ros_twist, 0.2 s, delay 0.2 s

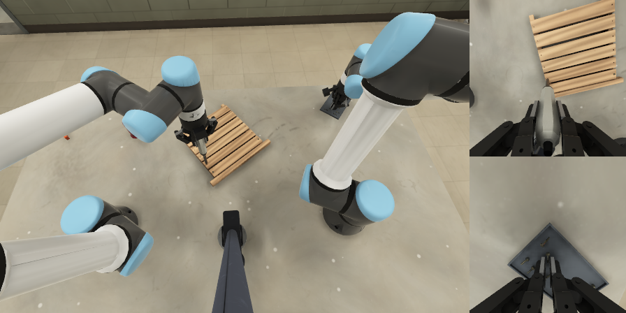R 556 -507 29, 0 0 -100, 99 10 0, 6. L 284 91 222, 0 -1 -100, 38 -93 1, 27. Camera -97 -3 844, 45 -2 -89, -5 -100 0

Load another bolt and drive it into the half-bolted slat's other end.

right_twist: {linear: {x: 0.000, y: 0.010, z: -0.003}, angular: {x: 0.00, y: 0.00, z: 0.00}}
right_gripper: {position: 0.008}
left_twist: {linear: {x: 0.000, y: 0.000, z: 0.000}, angular: {x: 0.00, y: 0.00, z: 0.00}}
left_gripper: {position: 0.017}
